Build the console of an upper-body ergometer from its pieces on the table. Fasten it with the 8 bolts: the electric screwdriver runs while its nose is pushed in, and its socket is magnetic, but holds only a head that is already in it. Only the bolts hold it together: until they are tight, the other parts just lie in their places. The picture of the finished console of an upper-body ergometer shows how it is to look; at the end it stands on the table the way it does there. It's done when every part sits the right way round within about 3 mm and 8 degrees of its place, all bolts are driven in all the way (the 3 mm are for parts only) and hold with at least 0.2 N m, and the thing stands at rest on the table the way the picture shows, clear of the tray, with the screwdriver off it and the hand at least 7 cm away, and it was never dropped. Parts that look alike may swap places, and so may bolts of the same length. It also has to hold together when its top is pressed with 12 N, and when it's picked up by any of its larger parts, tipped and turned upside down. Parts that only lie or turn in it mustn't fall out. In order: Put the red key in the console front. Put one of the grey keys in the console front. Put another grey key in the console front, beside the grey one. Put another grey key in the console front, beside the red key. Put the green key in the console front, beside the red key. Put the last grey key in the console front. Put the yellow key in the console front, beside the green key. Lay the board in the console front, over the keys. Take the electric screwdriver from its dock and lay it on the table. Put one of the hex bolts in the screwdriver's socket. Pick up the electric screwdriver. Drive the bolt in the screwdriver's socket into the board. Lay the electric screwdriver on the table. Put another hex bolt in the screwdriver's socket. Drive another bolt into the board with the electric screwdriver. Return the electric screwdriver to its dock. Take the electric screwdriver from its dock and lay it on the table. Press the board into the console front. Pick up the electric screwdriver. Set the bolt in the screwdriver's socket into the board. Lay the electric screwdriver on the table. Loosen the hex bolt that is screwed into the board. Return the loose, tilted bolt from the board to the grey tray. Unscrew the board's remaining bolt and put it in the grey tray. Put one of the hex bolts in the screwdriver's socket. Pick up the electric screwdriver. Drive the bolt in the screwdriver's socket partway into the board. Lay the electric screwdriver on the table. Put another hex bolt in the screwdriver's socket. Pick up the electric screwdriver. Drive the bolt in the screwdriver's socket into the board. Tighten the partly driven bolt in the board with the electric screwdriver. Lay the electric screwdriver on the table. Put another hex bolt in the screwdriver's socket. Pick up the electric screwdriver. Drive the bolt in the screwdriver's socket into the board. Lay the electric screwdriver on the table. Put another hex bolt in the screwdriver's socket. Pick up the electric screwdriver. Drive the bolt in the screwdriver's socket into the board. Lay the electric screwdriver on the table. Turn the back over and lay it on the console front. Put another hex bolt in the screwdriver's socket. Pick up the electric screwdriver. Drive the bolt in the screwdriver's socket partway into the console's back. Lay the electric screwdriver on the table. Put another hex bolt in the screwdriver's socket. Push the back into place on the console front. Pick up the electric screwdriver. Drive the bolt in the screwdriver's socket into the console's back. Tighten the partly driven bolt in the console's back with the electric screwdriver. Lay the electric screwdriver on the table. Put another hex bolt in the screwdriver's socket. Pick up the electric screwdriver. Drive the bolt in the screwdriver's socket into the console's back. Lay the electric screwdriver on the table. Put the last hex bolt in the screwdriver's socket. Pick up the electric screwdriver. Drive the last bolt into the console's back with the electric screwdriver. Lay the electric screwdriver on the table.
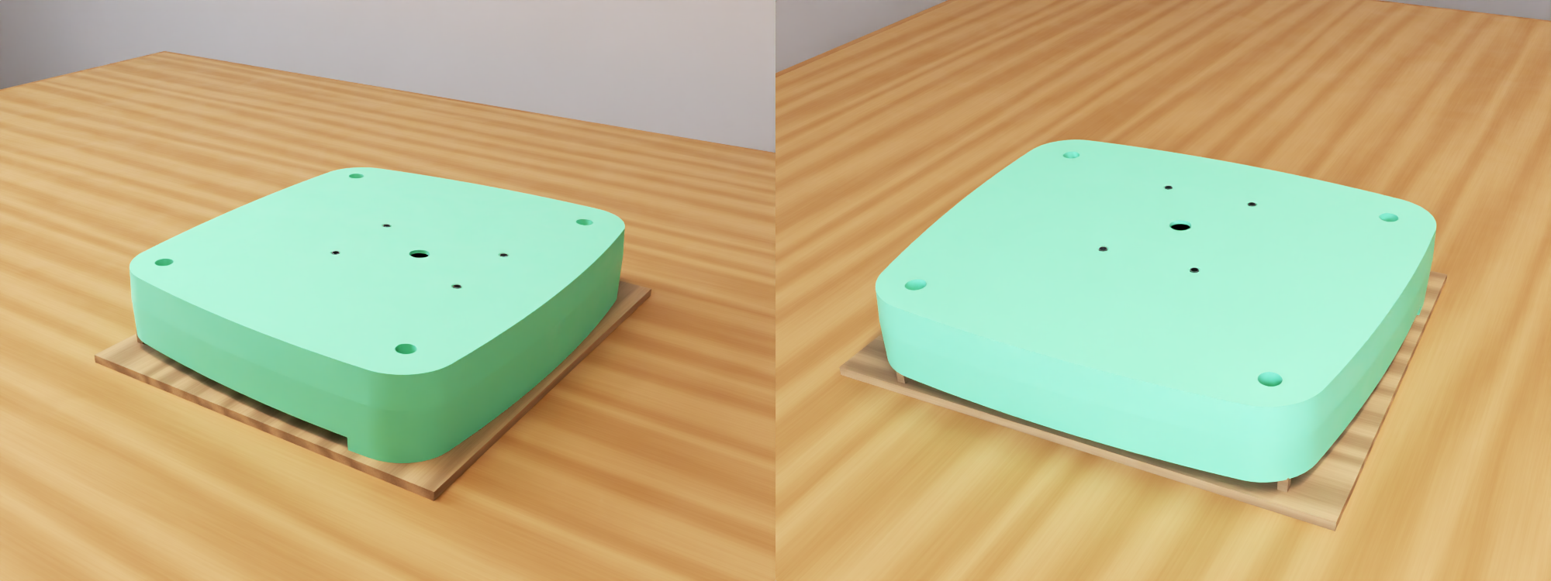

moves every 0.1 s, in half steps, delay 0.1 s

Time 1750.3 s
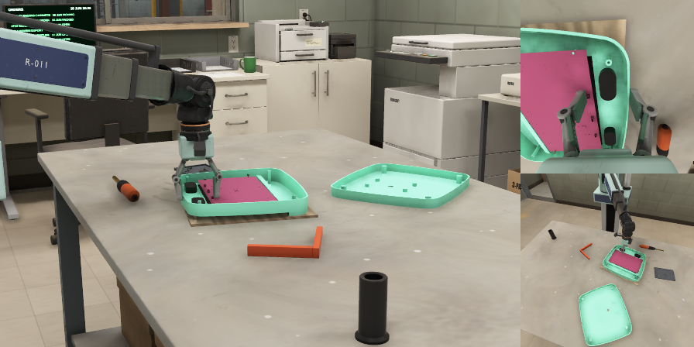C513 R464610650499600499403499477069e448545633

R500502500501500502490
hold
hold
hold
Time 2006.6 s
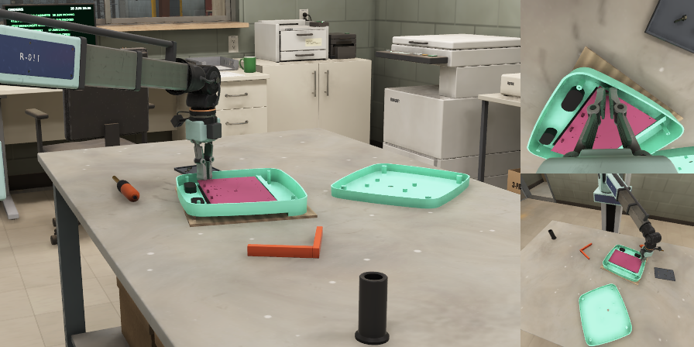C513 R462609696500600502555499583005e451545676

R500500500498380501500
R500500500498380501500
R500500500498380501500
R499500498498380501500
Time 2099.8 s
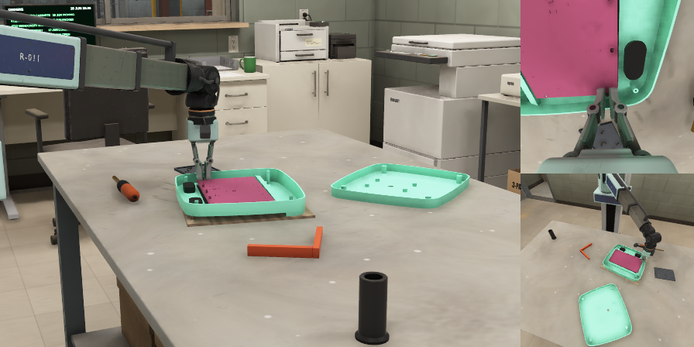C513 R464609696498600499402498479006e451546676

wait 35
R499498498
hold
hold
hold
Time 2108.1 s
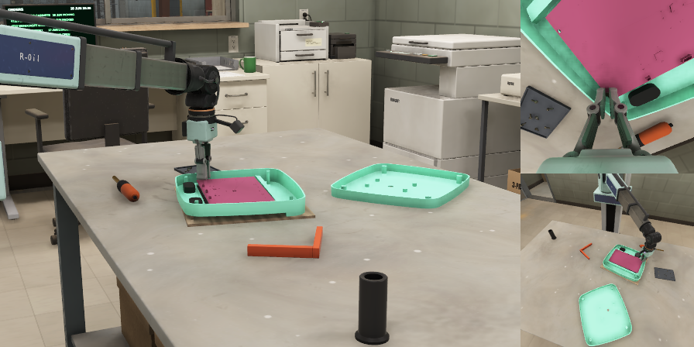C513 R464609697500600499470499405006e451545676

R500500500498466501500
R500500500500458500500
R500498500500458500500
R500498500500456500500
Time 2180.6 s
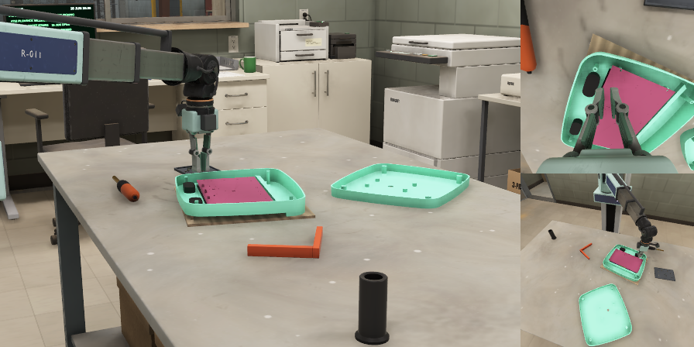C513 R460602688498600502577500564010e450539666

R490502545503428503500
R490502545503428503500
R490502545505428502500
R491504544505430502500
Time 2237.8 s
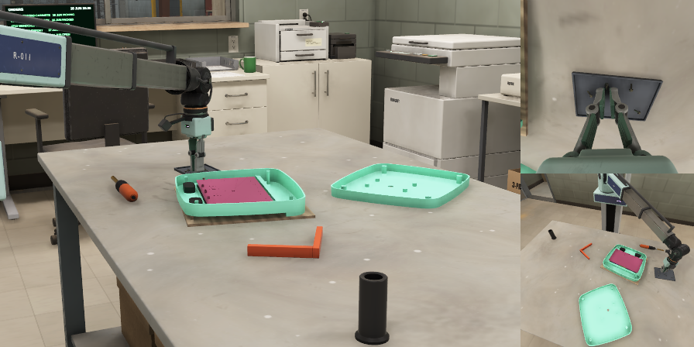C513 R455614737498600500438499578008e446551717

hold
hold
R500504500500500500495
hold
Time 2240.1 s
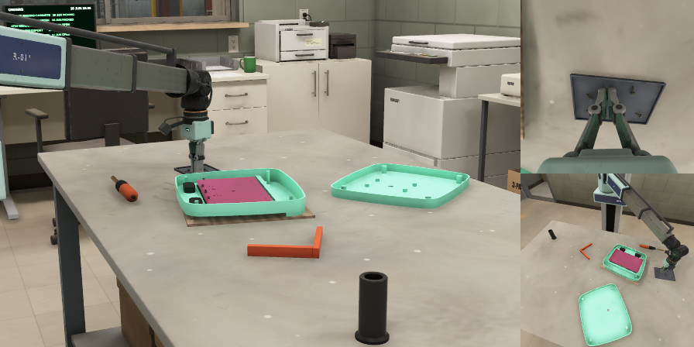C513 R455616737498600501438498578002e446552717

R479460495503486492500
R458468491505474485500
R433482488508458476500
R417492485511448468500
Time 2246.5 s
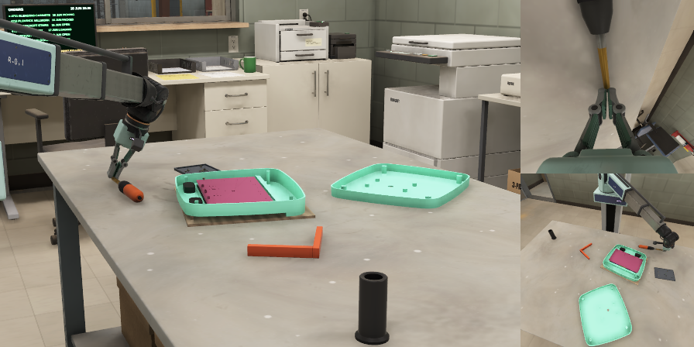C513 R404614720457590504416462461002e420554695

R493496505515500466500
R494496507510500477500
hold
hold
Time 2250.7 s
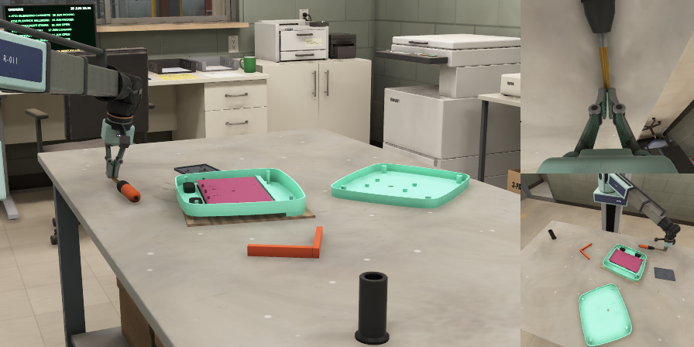C513 R403613720478597512410485459005e408550690

R499498498500500500503
R500484500
R499468498500500500510
R508464482499498496500
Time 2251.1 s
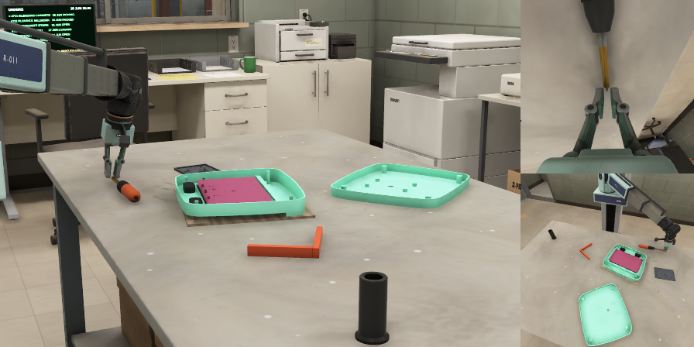C513 R403612720478597512410485459012e408550690

R518470459494498491511
R531482426490496485500
R541492400486496480509
R546498387485496478500
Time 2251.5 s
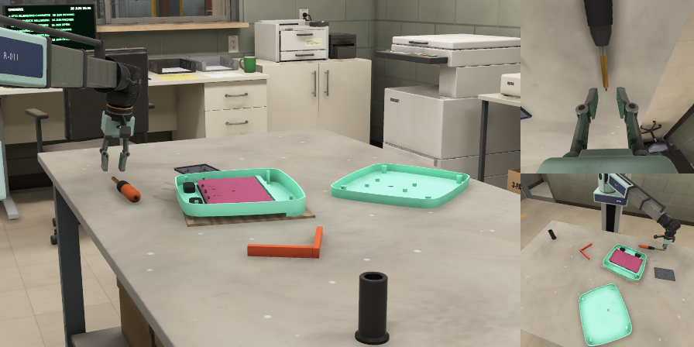C513 R405607716481598510410487458032e408544686

R548500387485496478500
R543498406488496479504
R534498429490496485500
R520498458
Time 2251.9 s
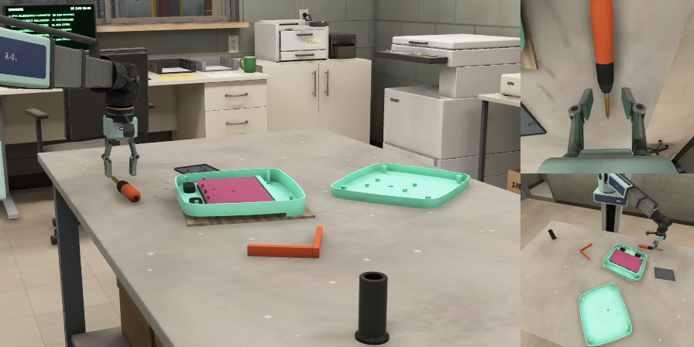C513 R414607695495600501410496456048e408543672

R510500481
hold
R500502500499500498500
hold
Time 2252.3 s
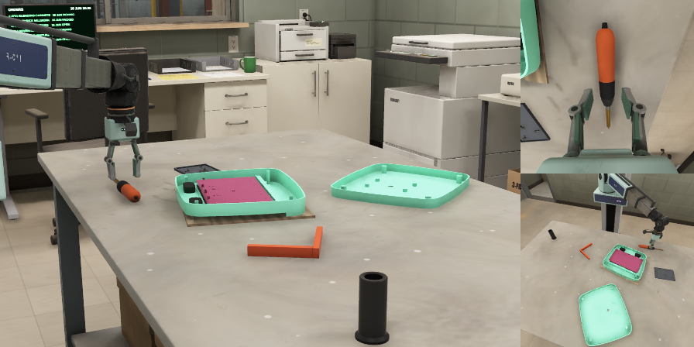C513 R417606690499600499410498455048e409543668

hold
hold
hold
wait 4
R500508500
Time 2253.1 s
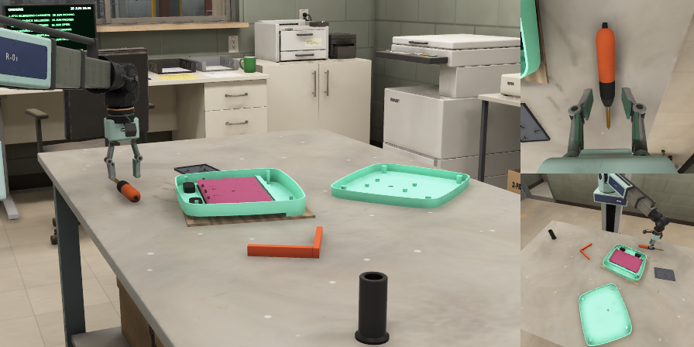C513 R417607690499600498410499455048e408543668

R500520500500502500500
R500532500
R500540500
R500538500
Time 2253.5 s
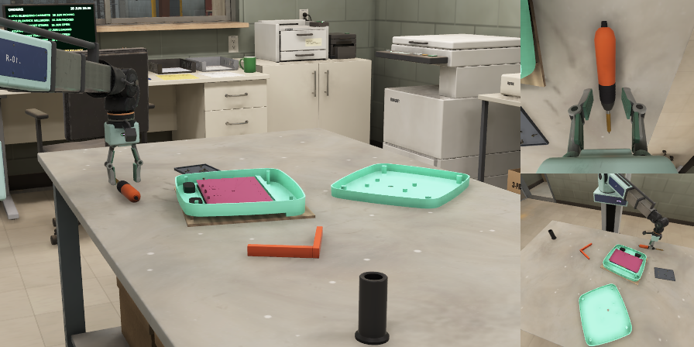C513 R417610690499600498410499456048e408545668

R499532498
R499520498
hold
hold
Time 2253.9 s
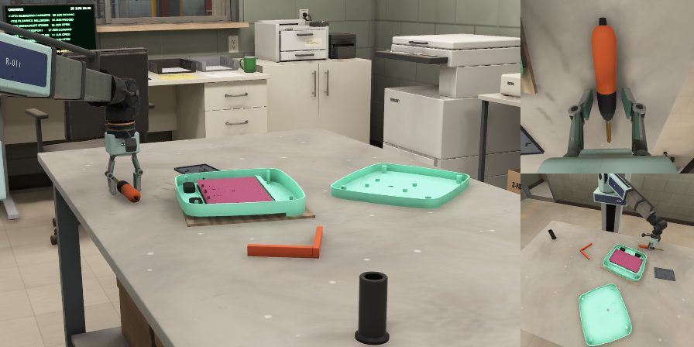C513 R417615690499600498410499456048e408550668

R500500500500500500460
R500500500500500500460
R500500500500500500460
hold
R500500500500500500490
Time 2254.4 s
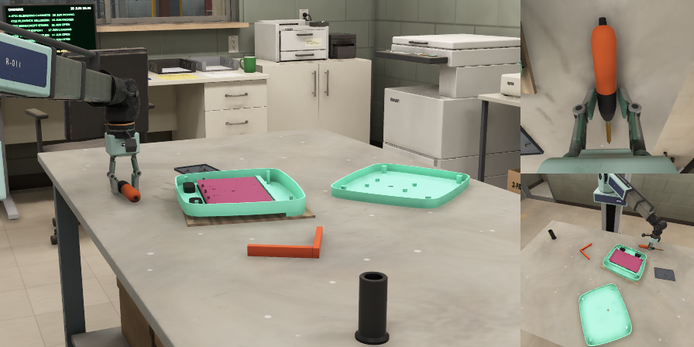C513 R417615690499600498410499456029e408550668

R500500500499500503490
R500500500500500500490
R500500500500500500500
hold
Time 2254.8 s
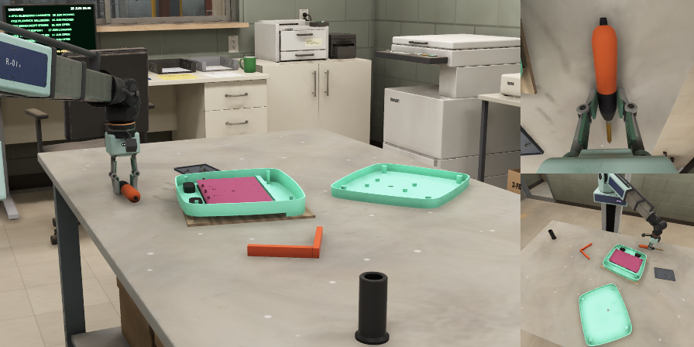C513 R417615690499600498410498456029e409551668

hold
hold
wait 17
R500494500
R500478500
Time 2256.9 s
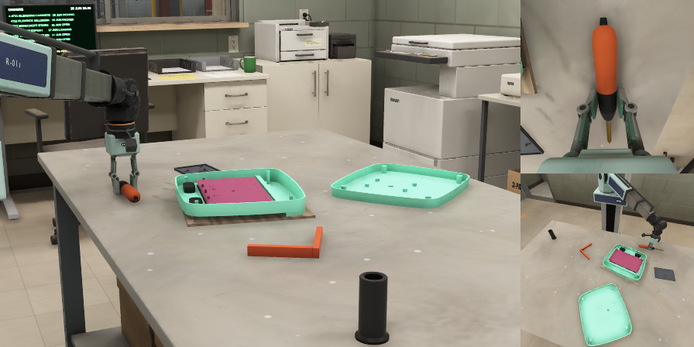C513 R417615690499600498410499456029e409551668

R500460500501502502500
R502444499502510506500
R504446499505520513500
R507460495511534523500
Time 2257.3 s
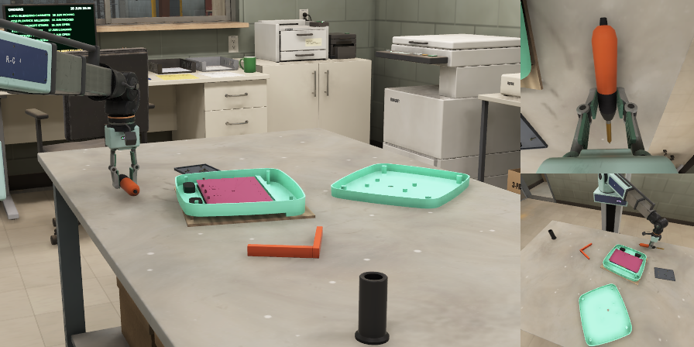C513 R417610690498600499409498458029e409546668

R508480493514546531500
R510492494518554536500
R512496493519556538500
R515494494517558538500
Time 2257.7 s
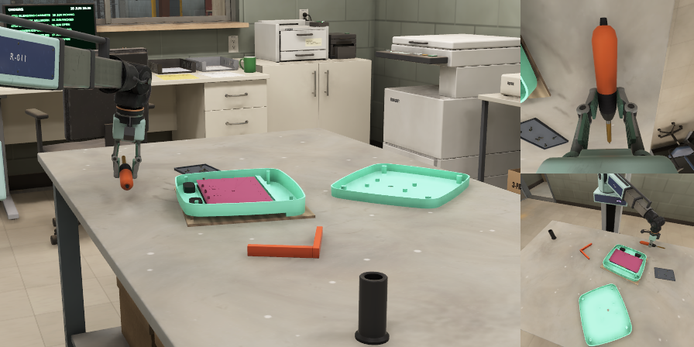C513 R418605689483598509403485480029e417542662

R519490493515558539500
R521484494516558541500
R525480492516556541500
R528476494514556542500
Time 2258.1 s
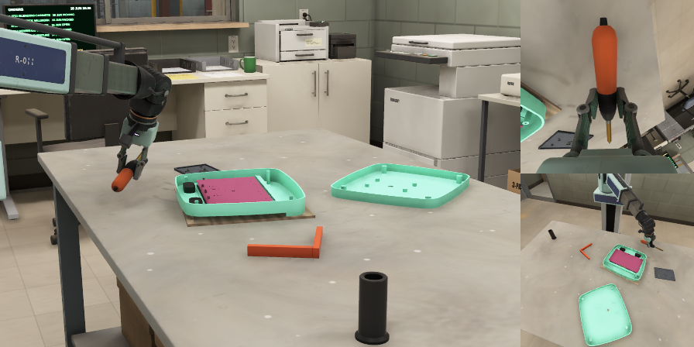C513 R419605688468592524406466508029e427545652

R532474494514556542500
R535472497512556542500
R537468496512556542500
R542466492512554542500
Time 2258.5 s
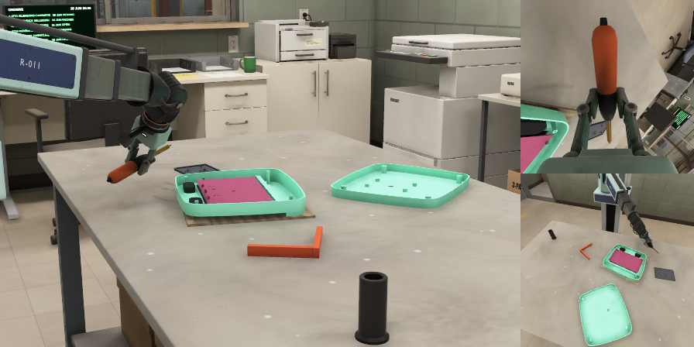C513 R424600688458578547429440536029e436547641

R547464488513554544500
R552464484512554547500
R556464484512552547500
R561462485512552547500
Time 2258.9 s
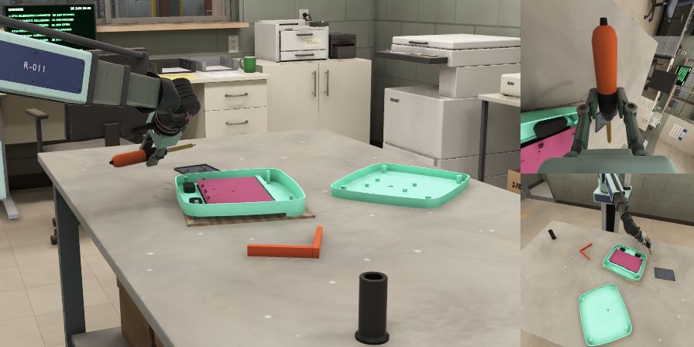C513 R432594687457562566462422549029e442549631

R563462484512552547500
R565462479514552548500
R565462475514550548500
R567462467515548550500
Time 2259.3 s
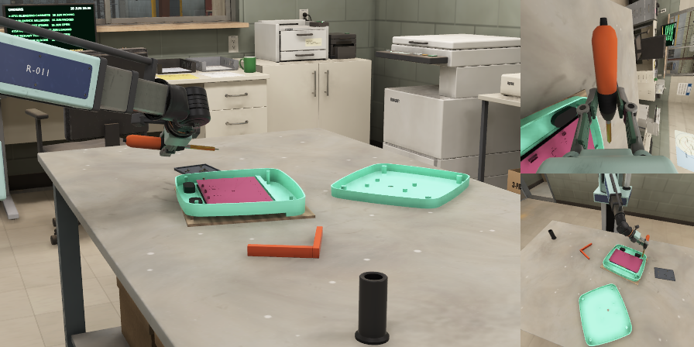C513 R441587685464548580497414550029e447551620

R570462464515548550500
R575462460516546552500
R579464456518546551500
R581466453518546551500
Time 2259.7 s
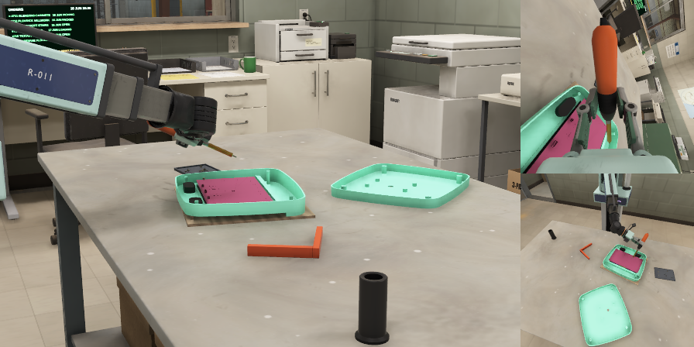C513 R454579680479529593541416536029e451553609

R579468450519546553500
R580470445520544552500
R580472441522544551500
R580476435522542551500
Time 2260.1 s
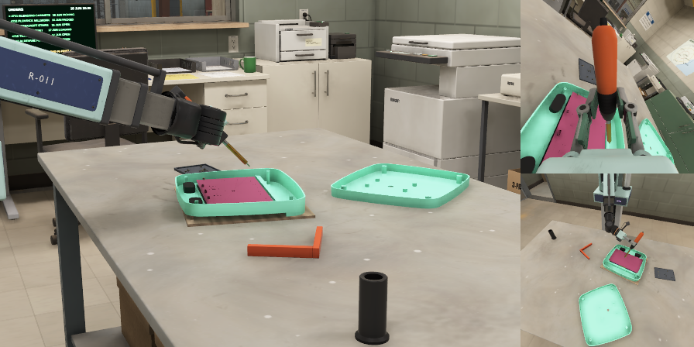C513 R469573672498515599572432512029e453555599

R579480428525542553500
R578484425527542552500
R577486423527542552500
R578488420527540552500
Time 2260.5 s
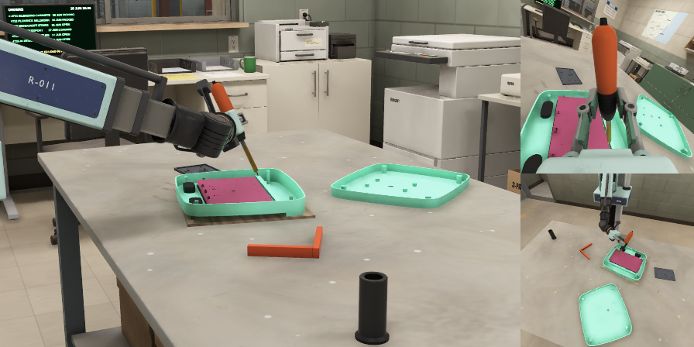C513 R484569660520504598590459483029e454557589

R575492422526538550500
R561506436522530539500
R540522454515522526500
R521534477508512514500
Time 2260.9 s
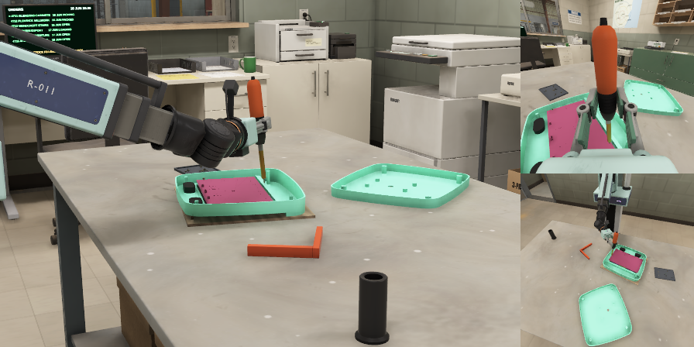C513 R497567647541499591591490459029e455558581

R510536492
R504524499
hold
R500502500500500500500
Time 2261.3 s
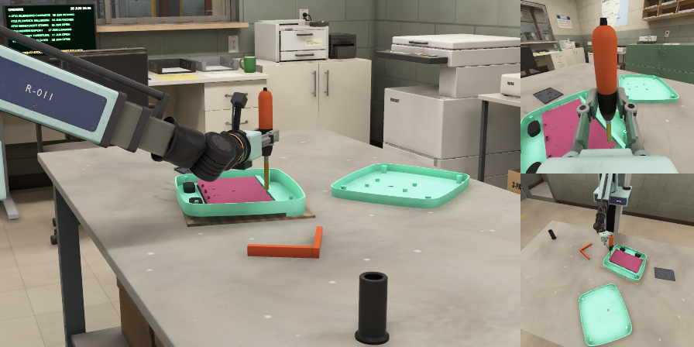C513 R500573644546499589589498454029e455563580

hold
hold
hold
hold
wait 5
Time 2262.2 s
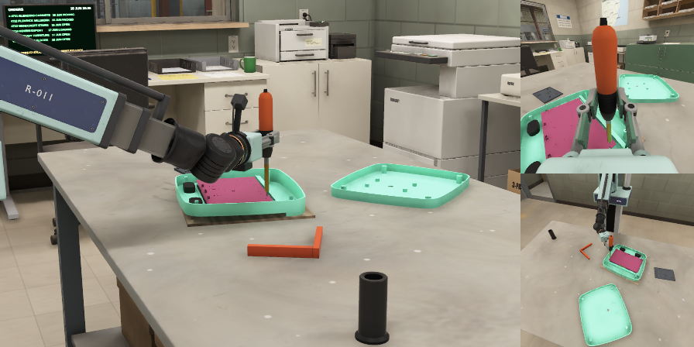C513 R500573644546499589589498454029e455564580

hold
hold
hold
hold
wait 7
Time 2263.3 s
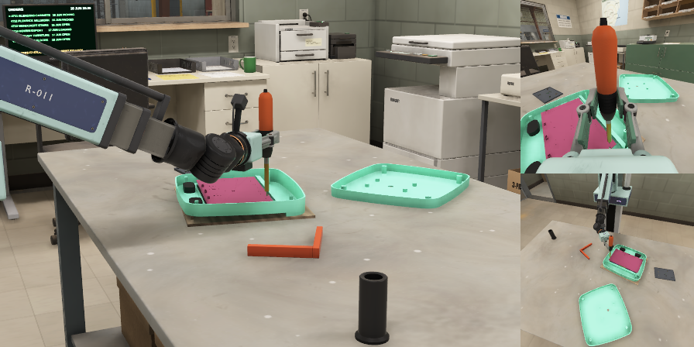C513 R500573644546499589589498454029e455564580

hold
hold
hold
hold
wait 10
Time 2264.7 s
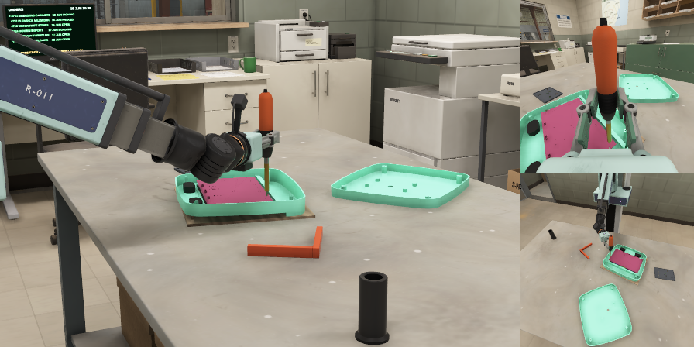C513 R500573644546499589589498454029e455564580

hold
hold
hold
hold
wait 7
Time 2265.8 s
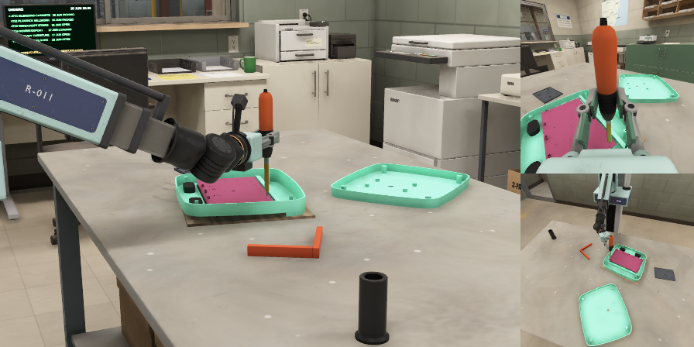C513 R500573644546499589589498454029e455564580

hold
hold
hold
hold
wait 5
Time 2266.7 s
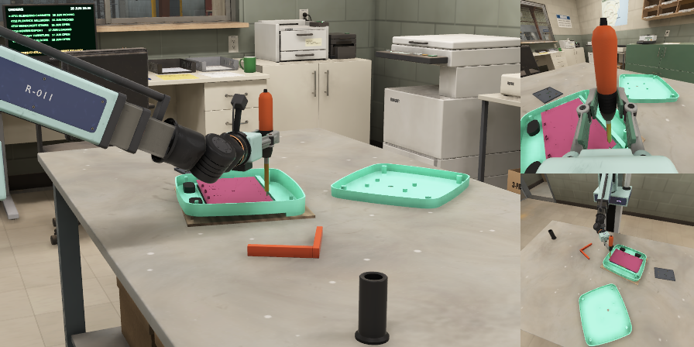C513 R500573644546499589589498454029e455564580

hold
hold
hold
hold
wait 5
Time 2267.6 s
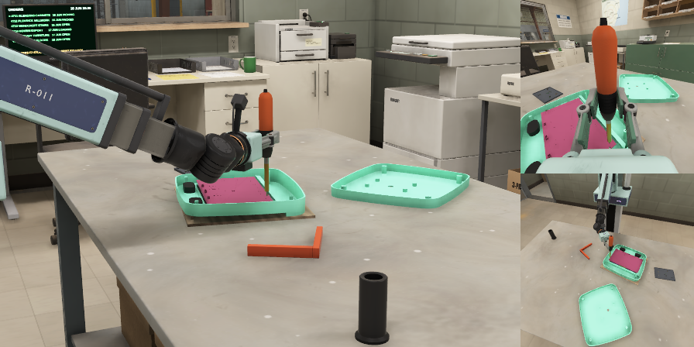C513 R500573644546499589589498454029e455564580

hold
hold
hold
hold
hold
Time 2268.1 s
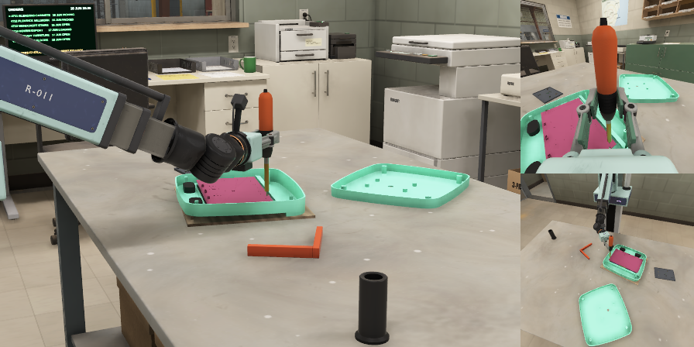C513 R500573644546499589589498454029e455564580

hold
hold
hold
hold
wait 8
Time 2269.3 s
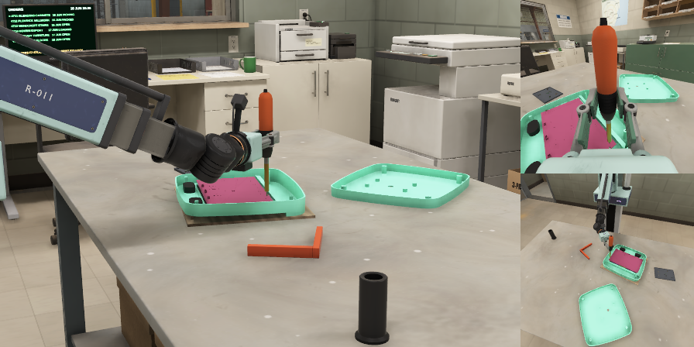C513 R500573644546499589589498454029e455564580

hold
hold
hold
hold
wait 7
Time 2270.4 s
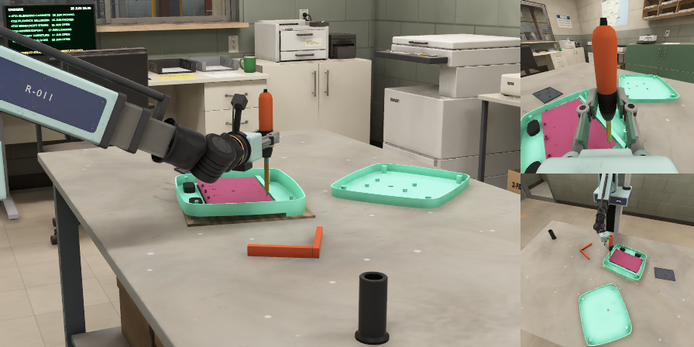C513 R500573644546499589589498454029e455564580

hold
hold
hold
hold
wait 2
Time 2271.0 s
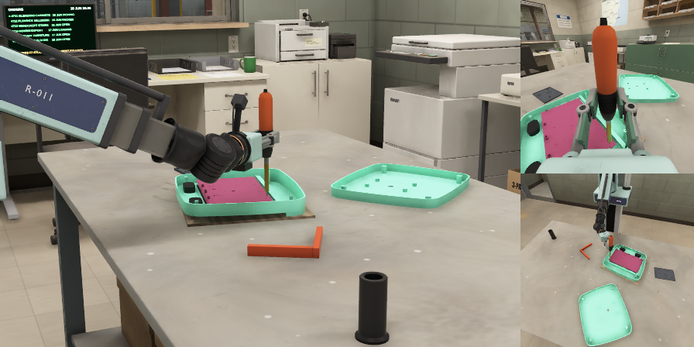C513 R500573644546499589589498454029e455564580

R500504500
R500508500
R500512500
R500512500
R500512500
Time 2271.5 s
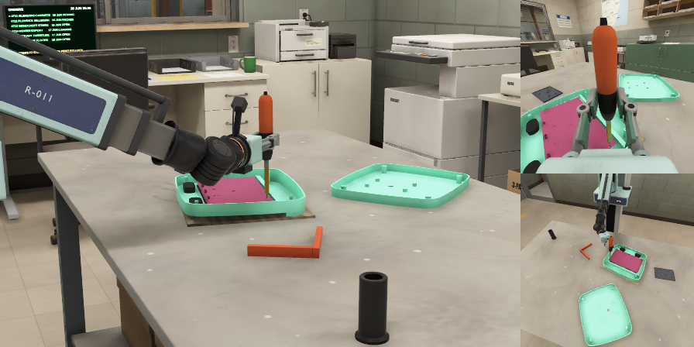C513 R500575644546499589589498454029e455565580

R500510500
R498508501
R498506501
R500506500
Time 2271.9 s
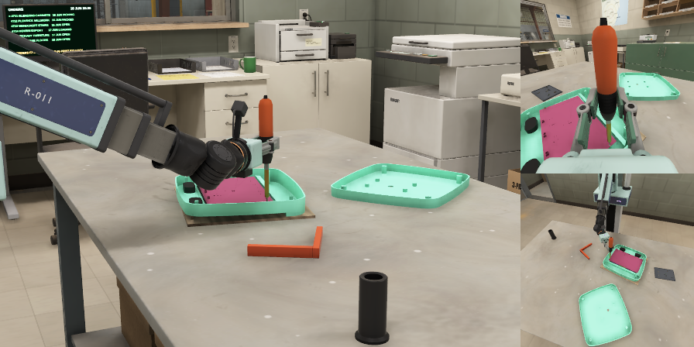C513 R500576644546499589589498454029e456566580

R500506500
R502504499
R502504499
R502498499
hold
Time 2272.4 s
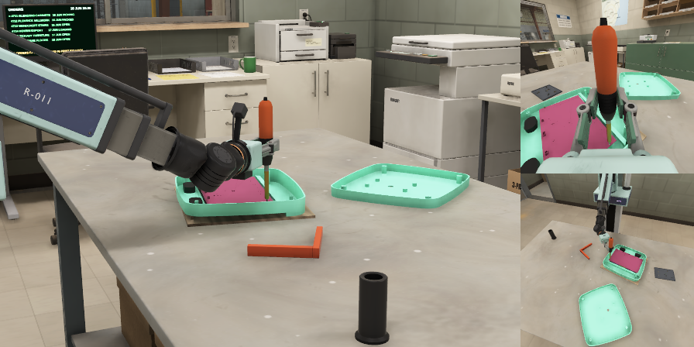C513 R500577644546498589589498454029e456567580

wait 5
R500500500
hold
hold
R499500503
hold
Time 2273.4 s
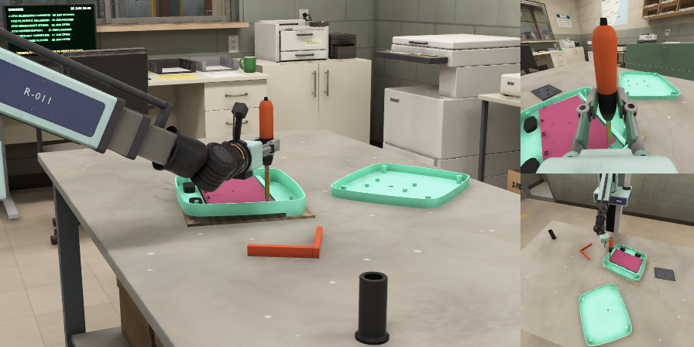C513 R501577644546499589589498454029e456567580

R498502501
R497500499
hold
R497500499
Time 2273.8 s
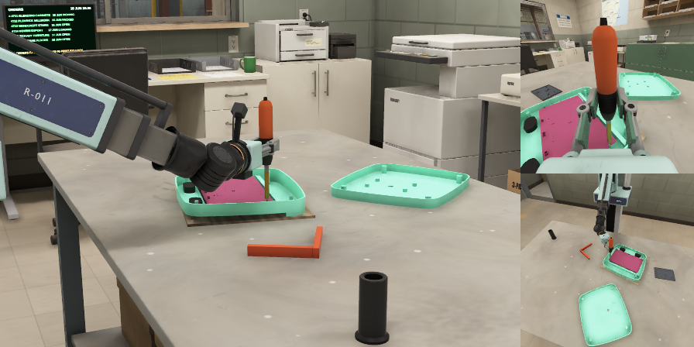C513 R500577644546498589589497454029e456567580

hold
R499500496
R500500496
R503500497
hold
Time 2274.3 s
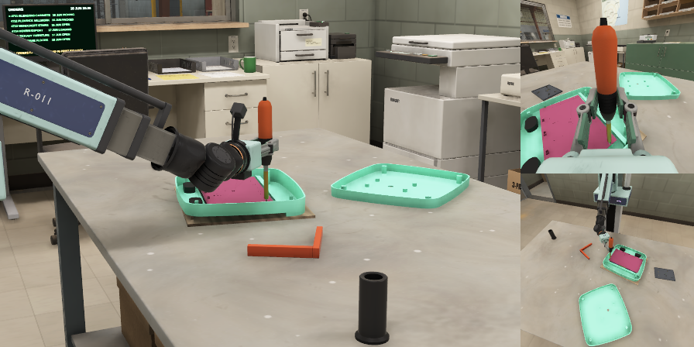C513 R500577644546498589589498454029e455567580

R504500500
hold
R503498501
R501500502
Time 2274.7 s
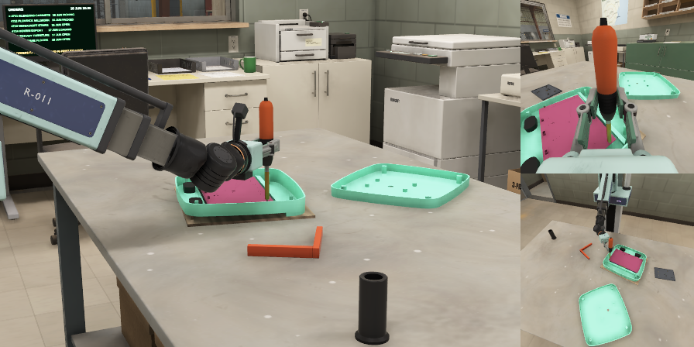C513 R501577643546499589589498454029e456567580

R500500504
hold
R498500501
R497500499
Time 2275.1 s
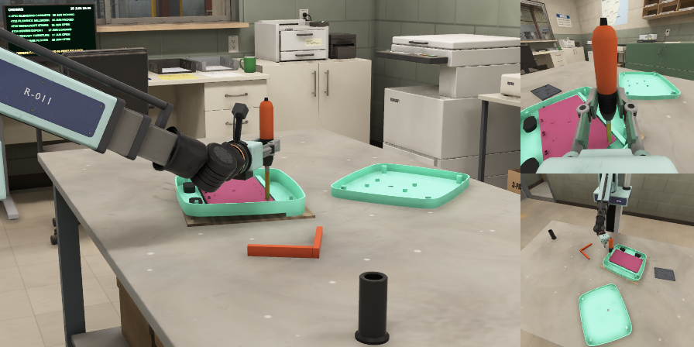C513 R501578644546499589589498454029e456567580

R497502499
hold
hold
hold
